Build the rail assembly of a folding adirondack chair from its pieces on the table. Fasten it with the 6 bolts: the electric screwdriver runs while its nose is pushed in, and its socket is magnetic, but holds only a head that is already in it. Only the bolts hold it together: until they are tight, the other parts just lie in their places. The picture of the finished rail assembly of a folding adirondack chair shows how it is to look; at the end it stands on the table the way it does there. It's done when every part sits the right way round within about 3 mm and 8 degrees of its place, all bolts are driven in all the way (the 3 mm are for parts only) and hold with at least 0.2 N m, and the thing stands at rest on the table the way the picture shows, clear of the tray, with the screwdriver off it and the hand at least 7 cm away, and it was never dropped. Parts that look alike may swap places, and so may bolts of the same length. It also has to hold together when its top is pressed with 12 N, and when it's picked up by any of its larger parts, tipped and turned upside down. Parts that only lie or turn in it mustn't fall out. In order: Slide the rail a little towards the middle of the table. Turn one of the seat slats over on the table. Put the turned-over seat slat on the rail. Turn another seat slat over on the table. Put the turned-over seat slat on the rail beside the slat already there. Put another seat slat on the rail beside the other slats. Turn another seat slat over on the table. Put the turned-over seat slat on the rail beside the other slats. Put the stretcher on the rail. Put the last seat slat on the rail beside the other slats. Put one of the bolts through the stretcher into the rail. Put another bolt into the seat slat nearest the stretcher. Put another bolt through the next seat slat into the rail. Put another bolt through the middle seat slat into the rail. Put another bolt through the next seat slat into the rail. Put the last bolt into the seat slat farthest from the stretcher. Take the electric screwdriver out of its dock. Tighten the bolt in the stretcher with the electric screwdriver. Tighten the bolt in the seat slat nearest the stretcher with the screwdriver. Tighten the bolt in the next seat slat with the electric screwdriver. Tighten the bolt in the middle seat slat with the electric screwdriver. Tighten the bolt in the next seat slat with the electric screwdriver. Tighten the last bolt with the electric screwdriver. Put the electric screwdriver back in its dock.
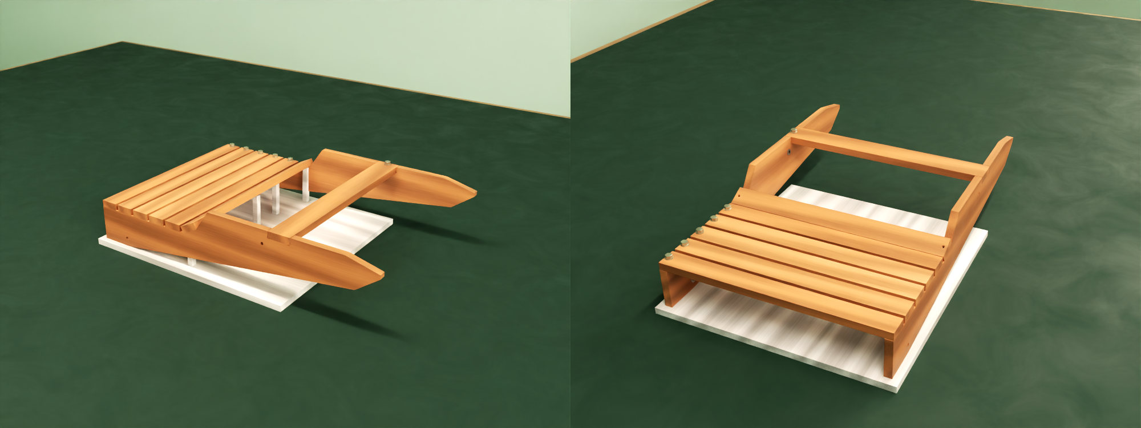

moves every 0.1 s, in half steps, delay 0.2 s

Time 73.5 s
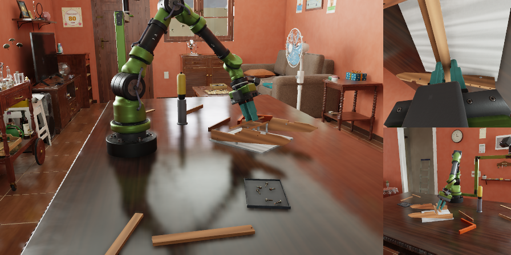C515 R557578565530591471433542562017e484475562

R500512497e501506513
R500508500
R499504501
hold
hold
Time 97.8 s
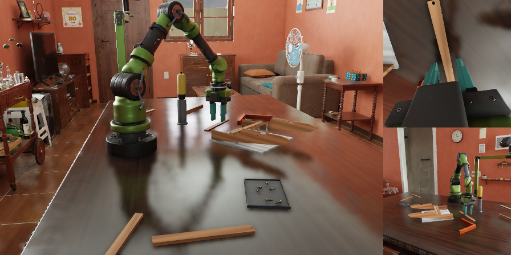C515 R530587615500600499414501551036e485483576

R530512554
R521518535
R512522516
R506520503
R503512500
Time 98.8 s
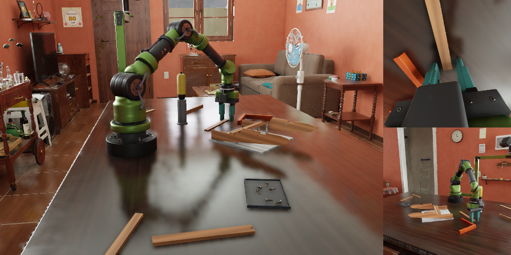C515 R539592629500600499414500551036e491494583

hold
hold
hold
hold
hold
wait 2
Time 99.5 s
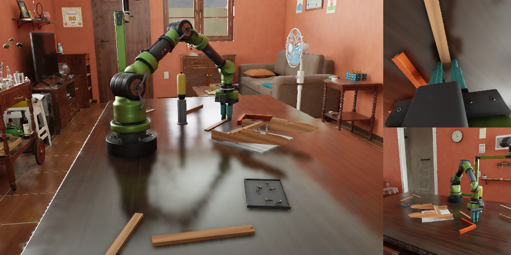C515 R539592629500600500414500551017e491494583

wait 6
R503502497
R503494497501500499500
R501480499503498497500
R498460504512492495500
R497444508517486492500
R494438511523482490500
R488438514525480488500
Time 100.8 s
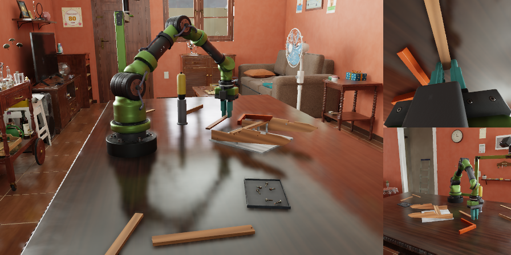C515 R539584630504600508411500546017e488488579

R485440516527478488500
R482442519527478491500
R478444523527480491500
R475446526529480493500
R475448529530478494500
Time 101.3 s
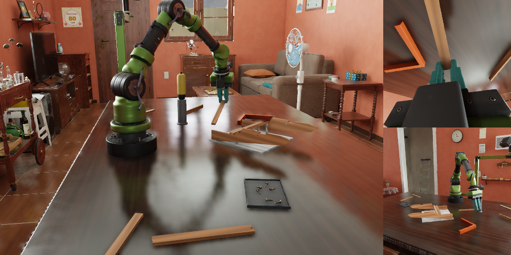C515 R535568635509594534404500528017e483475566

R476450530530478494500
R473452533530478497500
R470454536528480498500
R469456537530480497500e520498463
R467460538530478500500
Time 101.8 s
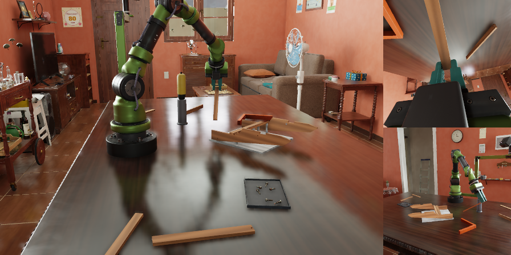C515 R528554643504580559400499508017e483471555

R470464536531478501500
R469468534531478501500
R469472531530480503500
R472474531529480505500
R475478529529478505500
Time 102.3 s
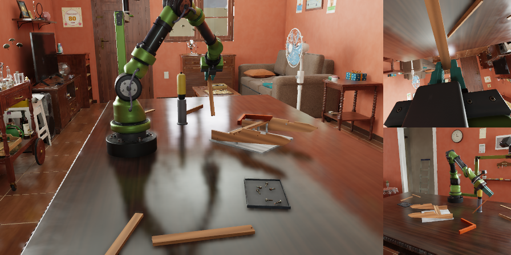C515 R519545653490560579401499488017e493474546

R478482526529478505500
R478484526529480508500
R481486523529480508500
R484490518528478510500
R485496514529478511500
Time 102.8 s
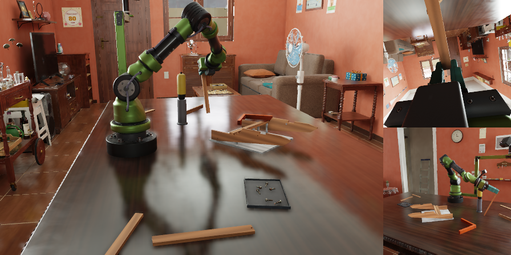C515 R513540660470536589405499469017e508488541

R490502509526480511500
R494504505524484511500
R496508504518488508500
R499514501511492506500
R503518494504496502500
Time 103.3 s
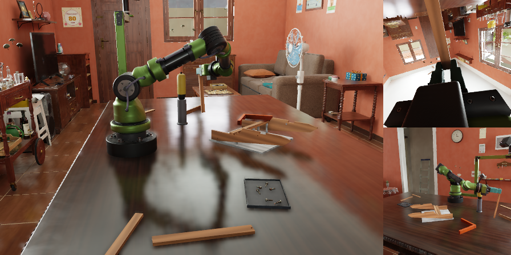C515 R510540663453512588412500453017e520505542

R506518486499498499500
R515512472494500497500
R523508463490500495500
R526512454487500495500
R528518450486500494500
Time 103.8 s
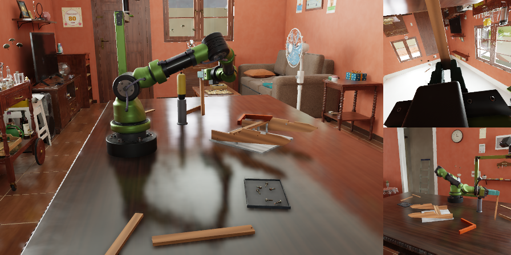C515 R513543658452513587413500451017e520506539

R528524450485500492500
R526528452482500489500
R524532456477500486500
R523534460469500485500
R520536463467500482500
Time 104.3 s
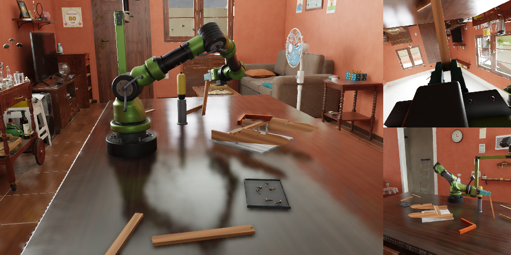C515 R520546645453526584413500451018e516498533

R518536464465500480500
R517538465465500480500e472464517
R516540467467500482500
R515542469467500482500
R514544471465500480500
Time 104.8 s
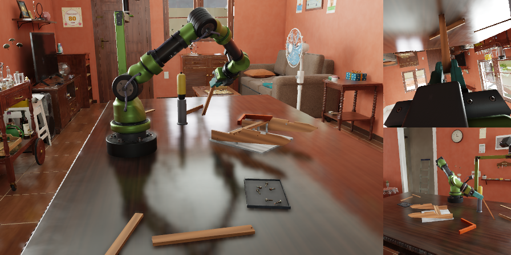C515 R526554634459555573413500451018e509487536

R512546472465500480500
R511546474465500480500
R508546476467500482500
R508546479467500482500
R508546482465500483500
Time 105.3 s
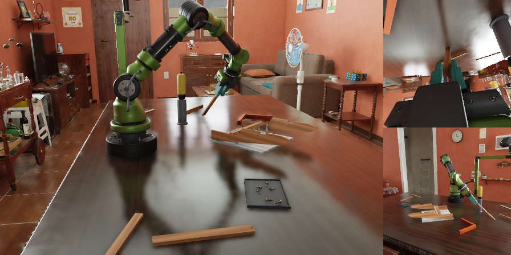C515 R531564626471580553412500452018e502482543

R509544481467500482500
R509546481467500482500
R511548482467500482500
R508552485467500482500
R506554486467500482500
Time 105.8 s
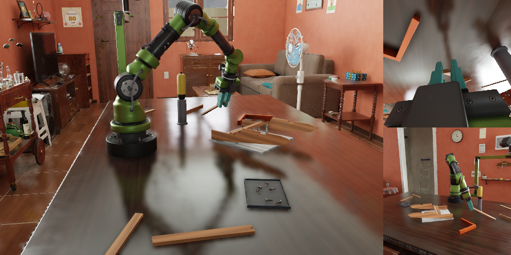C515 R534576620485595526412499452018e498481555

R506550489470500482500
R507546493474498483500
R506540495479500489500
R502532496488500492500
R500522497493500495500
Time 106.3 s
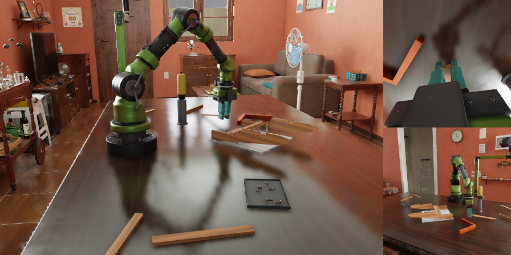C515 R535589618498600502413499451018e496486567

R500512497497500497515
R501506499499500499509
hold
hold
hold
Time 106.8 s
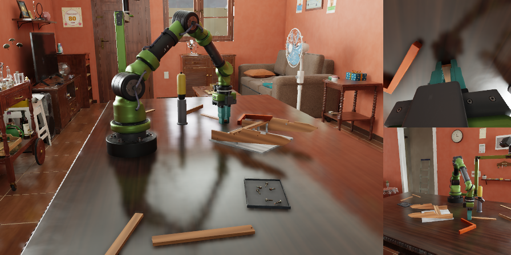C515 R535592617500600500413500451017e496487569

hold
hold
R497496503
R495492507500500500510
R486488526
R475486547
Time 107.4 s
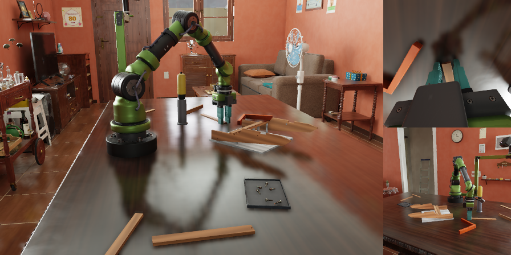C515 R535591617500600499413500451026e496487570

R465488568e489512529
R457490580
R453492584
R454494580
R465494562
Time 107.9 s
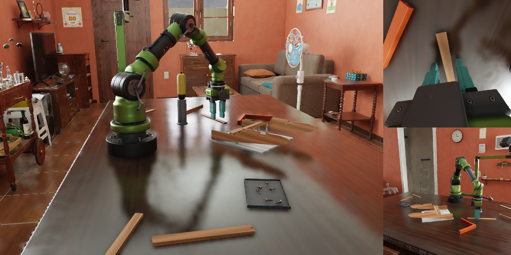C515 R527588634501600499413500452036e492490579

R477496543
R488498522
hold
hold
hold
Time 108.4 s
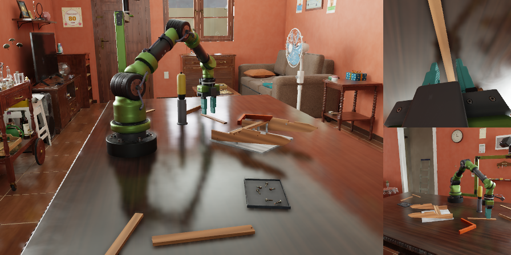C515 R520587646501600499413500451036e489494584

hold
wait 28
R503502497
R503504494
R503510492501500501500
R503516492
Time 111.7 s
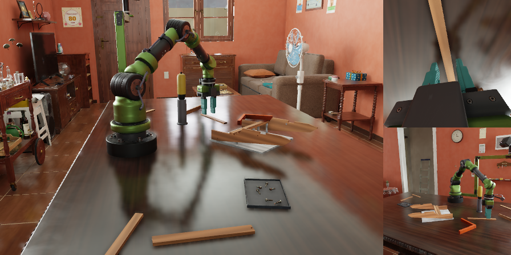C515 R520588645501600499413500451036e489493584

R502518493
R502518496
R501514499
R500508500
hold
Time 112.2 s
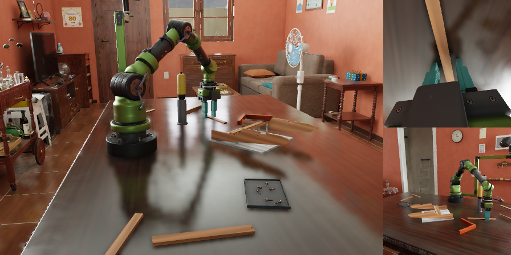C515 R521592644500600500413500451036e490495584

R499502501500500500464
hold
hold
hold
hold
hold
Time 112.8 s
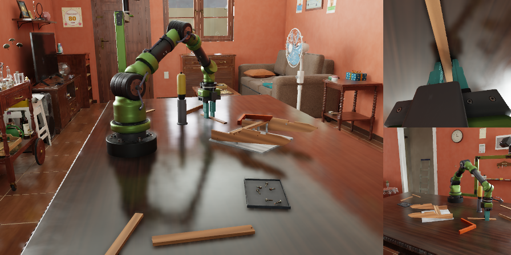C515 R520592644500600500413500452017e490495584

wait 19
R500496500
R500488500
R501470499
R504456496500502500500
R512450486499508499500
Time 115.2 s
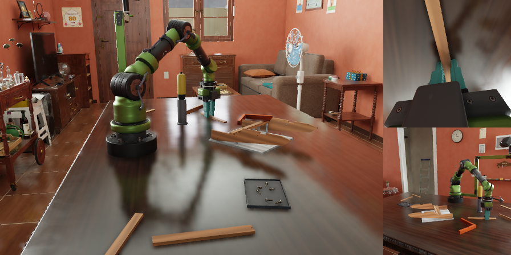C515 R520589644500600500413500451017e490493583

R521452475496512498500
R533456459496520496500
R543462447495528494500
R546470438493532493500
R547474435493532490500
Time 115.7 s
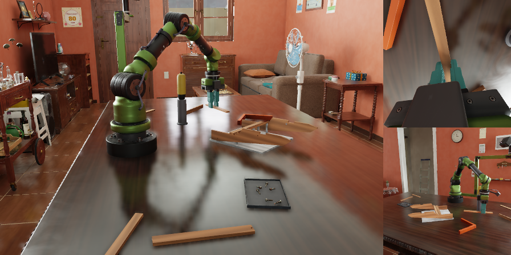C515 R527577636503600497406502465017e488486578

R545476431495532488500
R543478428495534488500
R541480427496534490500e497480470
R540482428496534490500
R537484431495534488500
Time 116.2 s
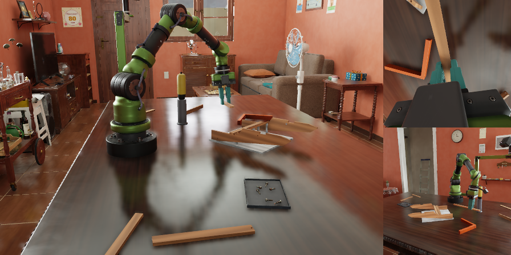C515 R540570617511599490401510496017e486479570

R534484431496534487500
R528488428498534486500
R523490425498534486500
R521492426499534487500
R521494426499532487500
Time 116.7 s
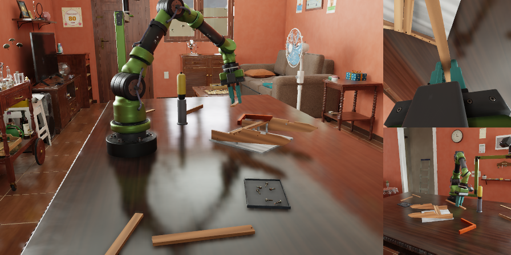C515 R548566597518597483406522527017e483474564

R519496429498532486500
R516496431499532484500
R511500435501530486500
R507506439502528487500
R505518449500522489500
